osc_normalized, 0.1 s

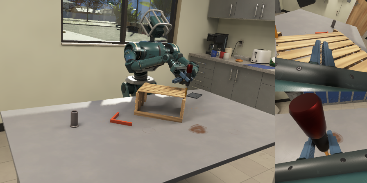R 762 -237 270, 86 18 -48, 22 -97 3, 29. L 600 -205 214, 22 -96 -17, -97 -22 0, 5. Base. Camera 1801 -1319 589, -79 54 -28, 54 84 8

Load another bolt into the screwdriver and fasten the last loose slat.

[0.000, 0.000, 0.000, 0.000, 0.000, 0.000, 1.00, 0.000, 0.000, 0.000, 0.000, 0.000, 0.000, 0.86, 0.000, 0.000, 0.000]
